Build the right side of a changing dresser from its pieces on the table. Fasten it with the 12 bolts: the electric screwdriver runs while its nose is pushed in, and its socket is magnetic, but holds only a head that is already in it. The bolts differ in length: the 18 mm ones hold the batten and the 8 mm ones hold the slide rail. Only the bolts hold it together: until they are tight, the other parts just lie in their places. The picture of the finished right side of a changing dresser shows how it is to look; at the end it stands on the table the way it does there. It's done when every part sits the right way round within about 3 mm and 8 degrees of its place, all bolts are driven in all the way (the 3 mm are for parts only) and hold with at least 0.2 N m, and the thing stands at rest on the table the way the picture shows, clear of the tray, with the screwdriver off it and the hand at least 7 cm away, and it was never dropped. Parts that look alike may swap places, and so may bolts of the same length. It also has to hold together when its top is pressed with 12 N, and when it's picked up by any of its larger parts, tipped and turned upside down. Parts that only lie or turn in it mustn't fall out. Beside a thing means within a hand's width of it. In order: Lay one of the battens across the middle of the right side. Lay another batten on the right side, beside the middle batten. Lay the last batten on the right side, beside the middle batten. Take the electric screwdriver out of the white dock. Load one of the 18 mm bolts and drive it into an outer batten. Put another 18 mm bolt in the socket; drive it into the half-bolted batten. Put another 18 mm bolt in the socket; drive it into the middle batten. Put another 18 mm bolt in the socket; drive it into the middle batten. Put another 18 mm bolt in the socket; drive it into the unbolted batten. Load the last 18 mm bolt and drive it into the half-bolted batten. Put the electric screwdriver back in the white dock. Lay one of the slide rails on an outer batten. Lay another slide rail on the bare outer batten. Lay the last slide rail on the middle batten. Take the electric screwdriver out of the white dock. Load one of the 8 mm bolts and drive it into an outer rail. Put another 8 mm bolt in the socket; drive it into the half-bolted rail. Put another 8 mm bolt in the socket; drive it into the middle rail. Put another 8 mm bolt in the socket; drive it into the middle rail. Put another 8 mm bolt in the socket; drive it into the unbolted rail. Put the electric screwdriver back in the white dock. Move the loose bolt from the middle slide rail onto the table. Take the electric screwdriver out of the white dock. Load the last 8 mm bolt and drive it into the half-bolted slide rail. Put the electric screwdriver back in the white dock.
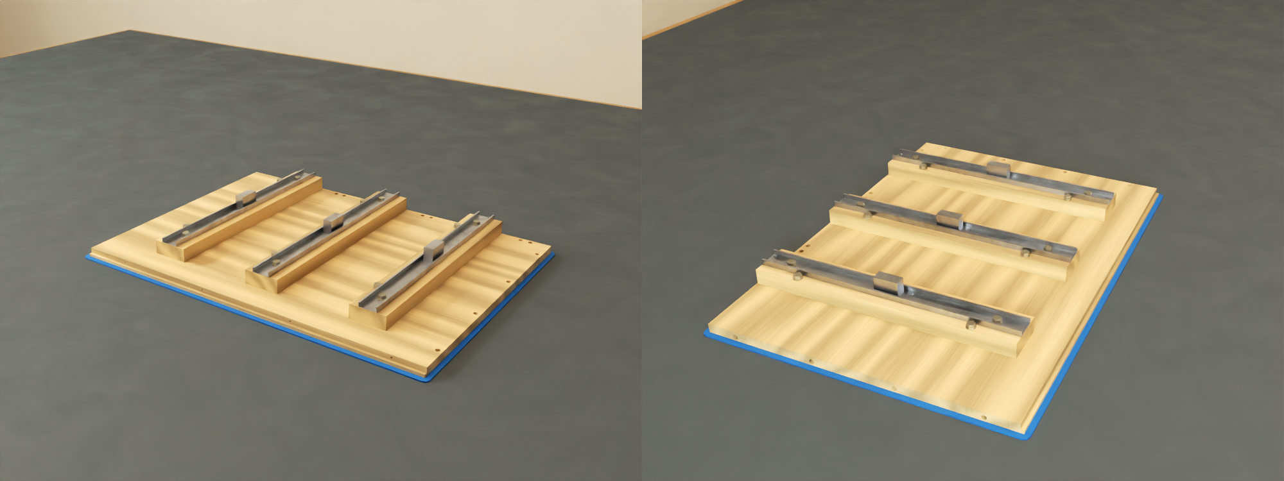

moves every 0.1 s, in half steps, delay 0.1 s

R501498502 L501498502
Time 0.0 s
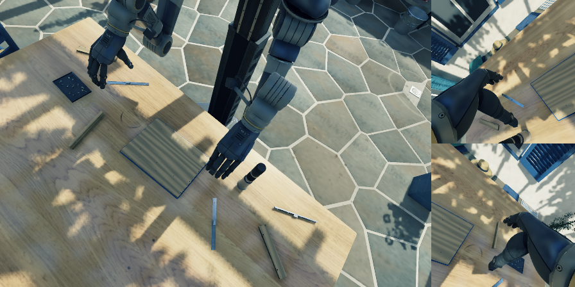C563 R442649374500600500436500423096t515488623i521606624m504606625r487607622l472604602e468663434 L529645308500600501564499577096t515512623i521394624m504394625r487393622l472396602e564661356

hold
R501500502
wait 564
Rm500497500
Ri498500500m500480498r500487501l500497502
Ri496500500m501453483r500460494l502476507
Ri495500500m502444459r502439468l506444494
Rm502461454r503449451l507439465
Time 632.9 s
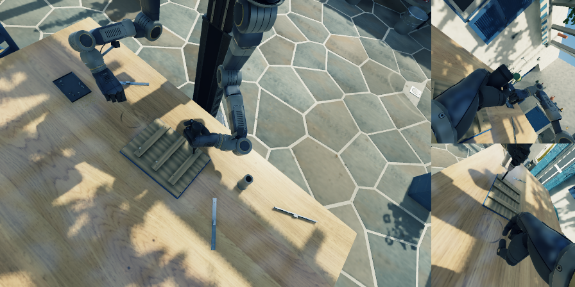C563 R430703390499600500569500428002t517535606i518559608m507544574r490540566l479539559e455671464 L500677352430494571570514570000t536437603i520464570m506466570r491470566l479471564e542671408

hold
L502506499r499489489
hold
hold
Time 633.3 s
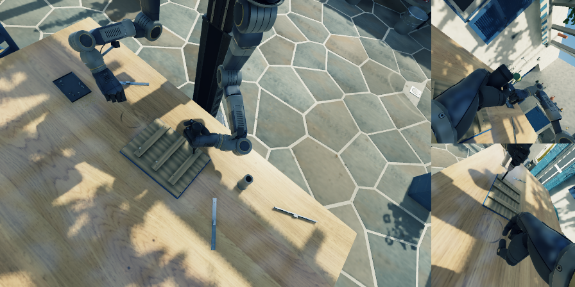C563 R430703390499600500569500428002t517535606i518559608m507544574r490540566l479539559e455671463 L500677352430494571570514570000t536437603i520464570m506466570r491470566l479471564e542671408

L504506499
Lm499490489
hold
hold
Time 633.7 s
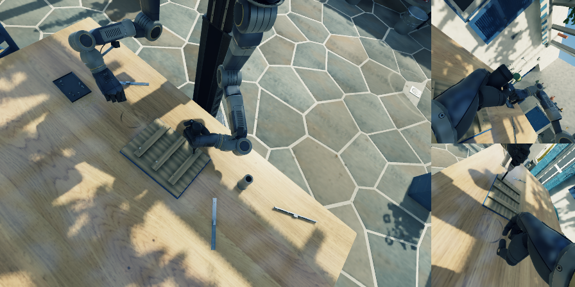C563 R430703390499600500569500428002t517535606i518559608m507544574r490540566l479539559e455671463 L500678352430494571570514570000t536437603i520464570m505466570r491470566l479471564e542671408

L504506499
hold
L502506499
hold
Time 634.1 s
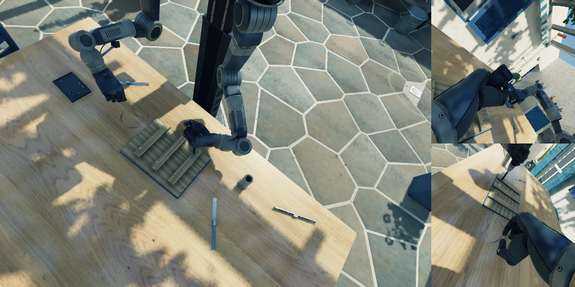C563 R430703390499600500569500428002t517535606i518559608m507544574r490540566l479539559e455671463 L501678352430494571570514570000t536437603i520464570m505466570r491470566l479471564e542671408

hold
L502506499r499489488
hold
hold
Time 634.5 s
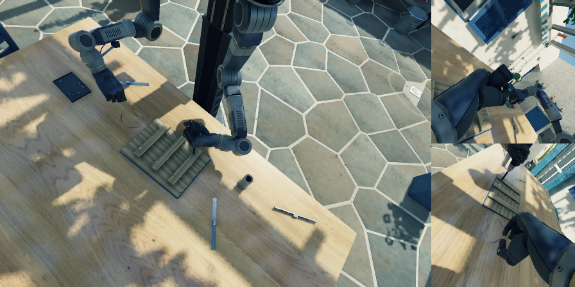C563 R430703390499600500569500428002t517535606i518559608m507544574r490540566l479539559e455671463 L500678352430494571570514570000t536437603i520464570m505466570r491470566l479471564e542671408

L504506499m500490489
hold
hold
L502506499
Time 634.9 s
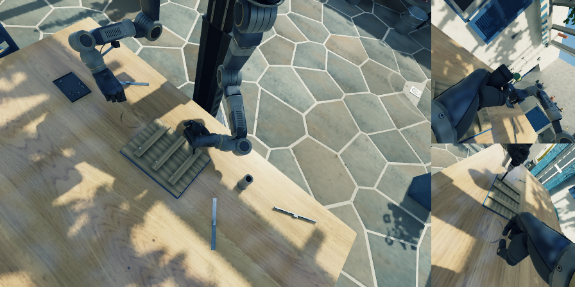C563 R430703390499600500569500428002t517535606i518559608m507544574r490540566l479539559e455671463 L500678352430494571570514570000t536437603i520464570m505466571r491470566l479471565e542671407

hold
hold
hold
hold
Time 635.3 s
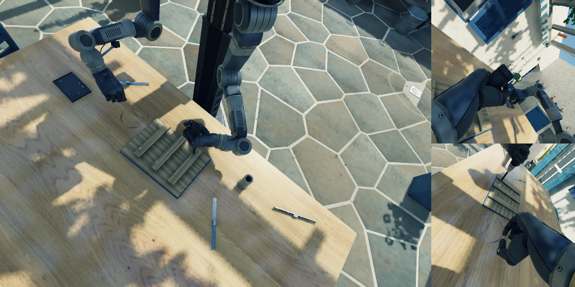C563 R430703390499600500569500428002t517535606i518559608m507544574r490540566l479539559e455671463 L500678352430494571570514570000t536437603i520464570m506466570r491470566l479471564e542671408

hold
hold
Lr498489489
hold
hold
hold
hold
hold
hold
hold
Lr499489488
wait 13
Lm500491488
hold
Ll500488481
hold
hold
hold
Lm499490489
hold
hold
Lr498489489
hold
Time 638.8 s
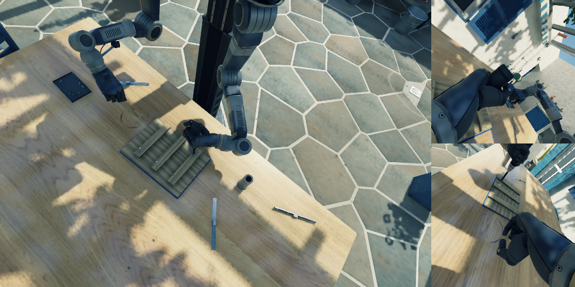C563 R430703390499600500569500428002t517535606i518559608m507544574r490540566l479539559e455671463 L500678352430494571570514570000t536437603i520464570m505466570r491470566l479471564e542671408

hold
Li501492485
hold
Ll499489482
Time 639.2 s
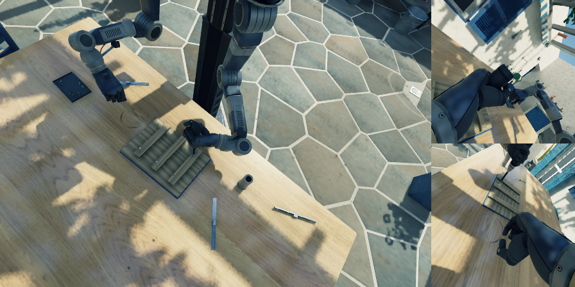C563 R430703390499600500569500428002t517535606i518559608m507544574r490540566l479539559e455671463 L500678352430494571570514570000t536437603i520464570m505466570r491470566l479471564e542671408

hold
hold
hold
hold
hold
hold
hold
Lm500490489
hold
hold
hold
Lr499489488
hold
hold
hold
hold
Li501492486
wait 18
Lr498489489
hold
hold
Lr499489489
hold
hold
hold
hold
hold
hold
hold
Ll500488482
hold
hold
hold
hold
hold
hold
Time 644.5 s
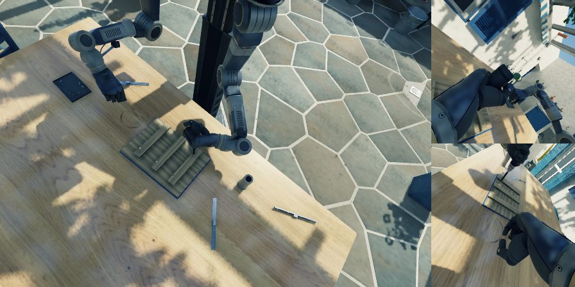C563 R430703390499600500569500428002t517535606i518559608m507544574r490540566l479539559e455671463 L500678352430494571570514570000t536437603i520464570m506466570r491470566l479471565e542671408

Ll499489482
hold
hold
hold
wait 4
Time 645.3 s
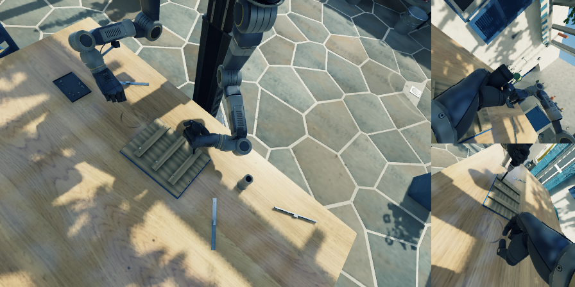C563 R430703390499600500569500428002t517535606i518559608m507544574r490540566l479539559e455671463 L500678352430494571570514570000t536437603i520464570m506466570r491470566l479471564e542671408

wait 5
Lr498489488
R500498500500502500500
R493496505500506500500 L504504499
R484494508500516500500 L504502499
R474494511501530502500 L504498499
R468492516503542501500 L501496497504500501500
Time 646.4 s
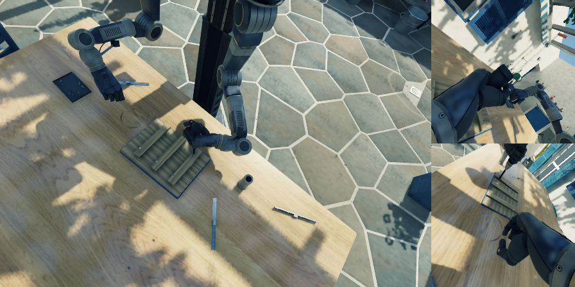C563 R428702391499600500565500424002t517535606i518559608m507544574r490540566l479539559e455671464 L500678352430494571570513570000t536437603i520464570m506466570r491470566l479471564e542671408

R462494518503552503500 L498496488508500497500m499490489
R458496519503558503500 L494494477515500495500
R456500520501560504500 L488496466523498492500
R456502520501560504500 L485500459526500489500
